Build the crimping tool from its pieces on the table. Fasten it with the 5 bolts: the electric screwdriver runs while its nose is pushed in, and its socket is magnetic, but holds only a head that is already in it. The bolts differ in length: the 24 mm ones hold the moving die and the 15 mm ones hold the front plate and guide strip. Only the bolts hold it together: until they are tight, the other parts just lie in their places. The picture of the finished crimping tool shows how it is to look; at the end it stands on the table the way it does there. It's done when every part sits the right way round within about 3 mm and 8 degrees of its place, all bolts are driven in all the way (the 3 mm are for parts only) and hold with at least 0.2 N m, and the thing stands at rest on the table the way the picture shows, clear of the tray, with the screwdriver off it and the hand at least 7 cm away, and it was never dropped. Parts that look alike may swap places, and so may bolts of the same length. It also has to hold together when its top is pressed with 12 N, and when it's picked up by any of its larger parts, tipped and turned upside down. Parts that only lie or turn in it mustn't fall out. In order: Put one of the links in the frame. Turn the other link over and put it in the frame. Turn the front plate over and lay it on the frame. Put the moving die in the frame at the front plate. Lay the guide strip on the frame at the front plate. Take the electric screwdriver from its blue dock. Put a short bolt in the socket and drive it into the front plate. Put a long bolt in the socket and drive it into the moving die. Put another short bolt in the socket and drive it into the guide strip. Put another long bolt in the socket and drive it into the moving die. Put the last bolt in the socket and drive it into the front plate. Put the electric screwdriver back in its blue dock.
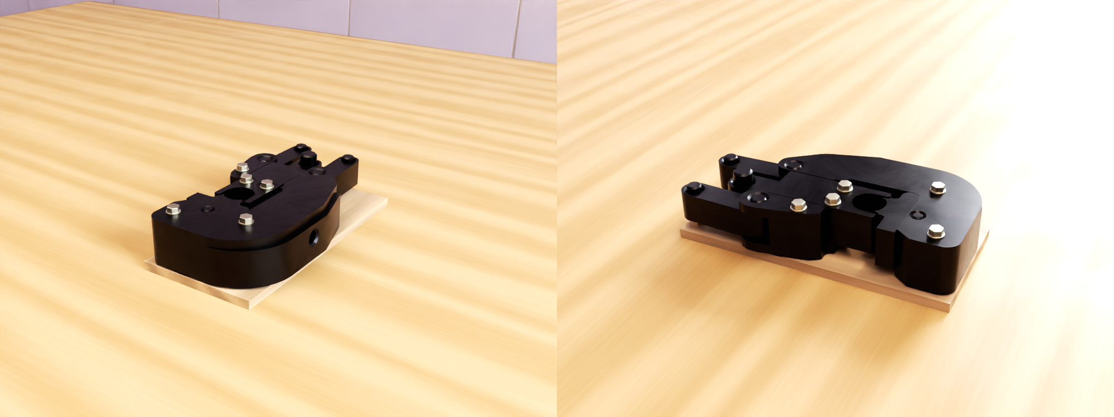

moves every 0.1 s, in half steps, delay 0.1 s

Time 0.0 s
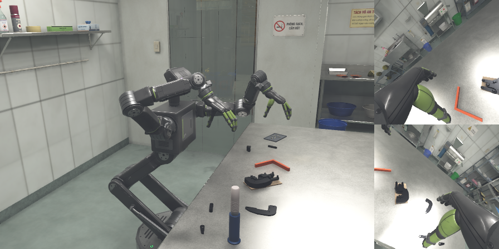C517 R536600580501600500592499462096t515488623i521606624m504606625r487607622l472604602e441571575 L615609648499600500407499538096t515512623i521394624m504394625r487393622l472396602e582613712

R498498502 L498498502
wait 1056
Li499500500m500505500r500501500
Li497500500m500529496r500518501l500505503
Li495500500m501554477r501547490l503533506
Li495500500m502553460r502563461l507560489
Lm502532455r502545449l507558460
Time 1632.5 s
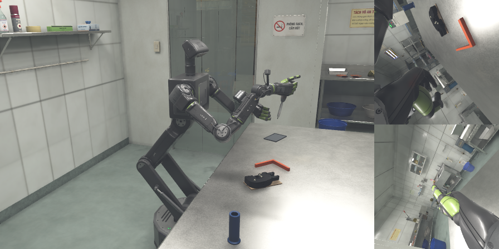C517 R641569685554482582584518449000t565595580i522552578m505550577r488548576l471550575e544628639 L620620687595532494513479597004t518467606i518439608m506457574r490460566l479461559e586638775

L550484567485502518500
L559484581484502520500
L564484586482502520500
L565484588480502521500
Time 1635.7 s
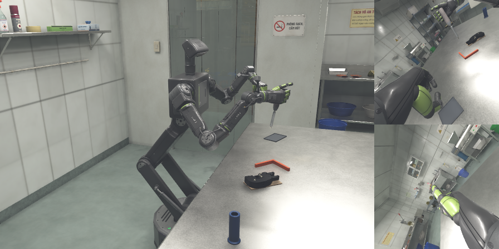C517 R624577661559487580581515443000t565595580i522552578m505550577r488548576l471550575e518633621 L619611766510598482452521586004t518467606i518439608m506457574r490460566l479461559e569623835

R442520423494504501500
R442522423494504501500
R444524424494504499500
R445526426494506499500
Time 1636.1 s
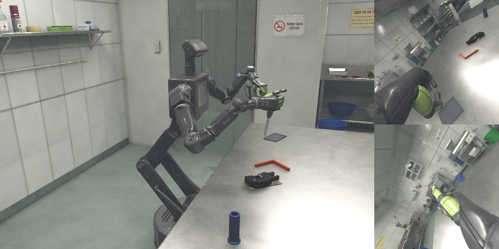C517 R612583644562490578578513439000t565595580i522552578m505550577r488548576l471550575e499630613 L619611766509598482452520586004t518467606i518439608m506457574r490460566l479461559e570623835

R441530429494506499500
R438536434494508499500
R439542436491510498500i500500499
R443552445489514496500
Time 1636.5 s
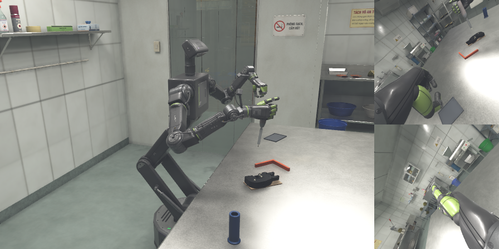C517 R600591628566493575575509434000t565595580i522552578m505550577r488548576l471550575e479628611 L619611766509598482452520586004t518467606i518439608m506457574r490460566l479461559e570623835

R446560451488516494500
R450568458490518494500
R452574461488518494500
R461570472490514494500
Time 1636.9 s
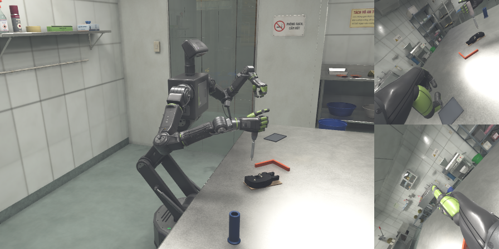C517 R589605617575496566566501425000t565595580i522552577m505550577r488548576l471550575e466636620 L619611766510598482452520586004t518467606i518439608m506457574r490460566l479461559e570623835

R471560480493510495500
R484542491496506499500
R493524497
R498512502500500500500
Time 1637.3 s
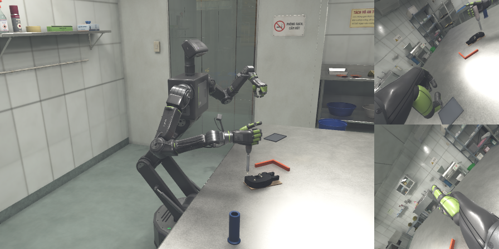C517 R583616613579496561561496421000t565595580i522552577m505550577r488548576l471550575e463643630 L619611766510598482452520586004t518467606i518439608m506457574r490460566l479461559e570623835

hold
R500500500
hold
hold
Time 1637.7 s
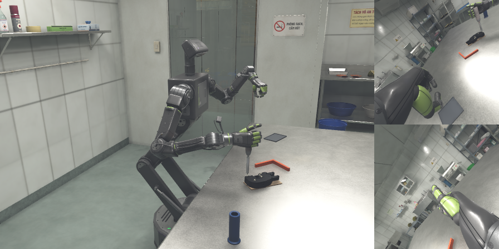C517 R584618613579496561561496421000t565595580i522552577m505550577r488548576l471550575e464644631 L619611766510598482452520586004t518467606i518439608m506457574r490460566l479461559e570623835

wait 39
R498498502
R504498509498500500500
R507500515
R505502511
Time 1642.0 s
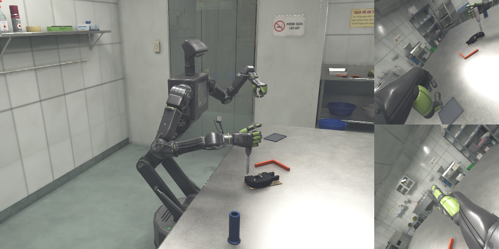C517 R584618614579496561561496421000t565595580i522552577m505550577r488548576l471550575e464644630 L619611766510598482452520586004t518467606i518439608m506457574r490460566l479461559e570623835

R501504504498500500500
R498504500
R496502499
R496502499
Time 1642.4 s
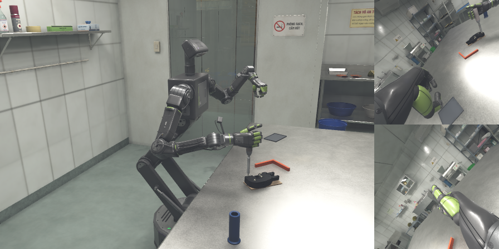C517 R585619615579496561561495421000t565595580i522552577m505550577r488548576l471550575e464645631 L619611766510598482452520586004t518467606i518439608m506457574r490460566l479461559e570623835

R496502499
R496500499
R496500499
R496500499
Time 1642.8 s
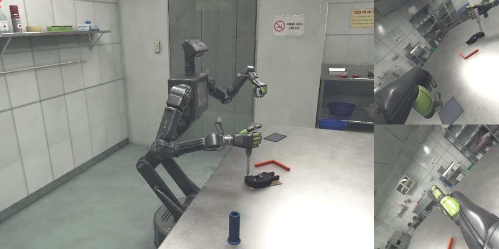C517 R584620615579496561561495421000t565595580i522552577m505550577r488548576l471550575e464645632 L619611766510598482452520586004t518467606i518439608m506457574r490460566l479461559e570623835

R495498497
R494498499
R494498499i500500499
R496498499
